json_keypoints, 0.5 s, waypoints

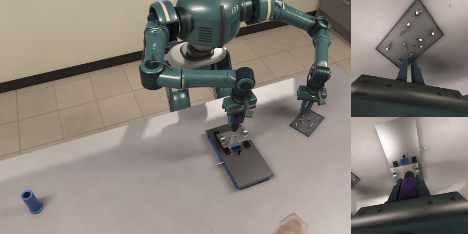R 474 -82 194, 0 0 -100, 1 -100 0, 35. L 405 330 32, 0 0 -100, -51 -86 1, 11. Base. Camera 1119 -560 1091, -62 23 -75, 35 94 0
{"right": {"points": [473.8, -82.3, 313.9, 473.3, -54.9, 193.9, 473.9, -109.5, 193.9]}, "left": {"points": [404.9, 330.1, 152.1, 396.6, 316.2, 32.2, 412.6, 342.9, 32.0]}, "base": [0.0, 0.0, 0.000]}

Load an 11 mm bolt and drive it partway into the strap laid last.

{"right": {"points": [472.9, -82.4, 308.5, 472.6, -72.1, 188.5, 472.7, -92.1, 188.4]}, "left": {"points": [411.6, 327.3, 141.7, 403.1, 313.5, 21.8, 419.7, 339.8, 21.6]}, "base": [0.0, 0.3, 0.000]}
